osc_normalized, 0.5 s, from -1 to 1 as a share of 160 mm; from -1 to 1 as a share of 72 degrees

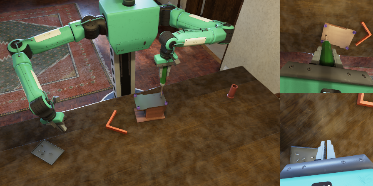R 506 -530 111, 2 29 -96, 43 86 27, 6. L 488 44 311, 0 0 -100, -9 -100 0, 29. Camera 1303 -425 1096, -65 27 -71, 36 93 2

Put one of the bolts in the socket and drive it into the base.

[0.065, -0.585, -0.281, -0.144, 0.100, -0.501, 0.86, 0.000, 0.005, -0.007, 0.000, 0.000, 0.000, 0.98]
